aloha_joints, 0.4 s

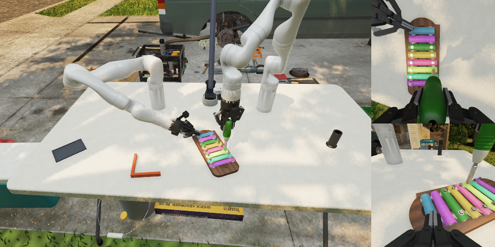R joints -41 81 -52 128 -43 9 153, 352 -73 44, -7 89 -46, 100 8 0, 0. L joints 15 33 -28 91 17 61 -72, 457 69 183, 0 0 -100, -41 91 0, 36. Camera 1209 -29 790, -78 -9 -62, -9 100 -3
[0.263, 0.568, -0.495, 1.587, 0.298, 1.064, -1.262, 0.42, -0.714, 1.408, -0.914, 2.236, -0.757, 0.155, 2.676, 0.00]

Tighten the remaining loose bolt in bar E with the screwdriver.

[0.259, 0.573, -0.495, 1.608, 0.299, 1.034, -1.262, 0.31, -0.709, 1.412, -0.910, 2.234, -0.758, 0.142, 2.676, 0.00]
